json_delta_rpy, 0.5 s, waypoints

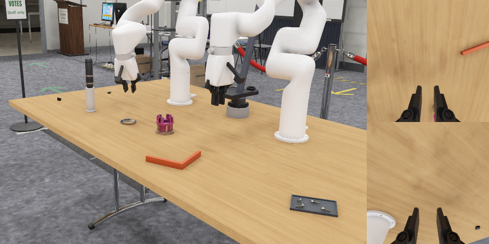R 305 -403 98, -25 -15 -96, 54 -84 -1, 30. L 345 214 174, 0 -1 -100, 100 0 0, 20. Camera 1348 1200 510, -62 -73 -29, -76 65 2

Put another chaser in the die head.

{"right": {"position": {"x": -33.0, "y": -116.2, "z": -10.0}, "rotation": {"roll": -0.8, "pitch": 0.4, "yaw": 0.4}}}
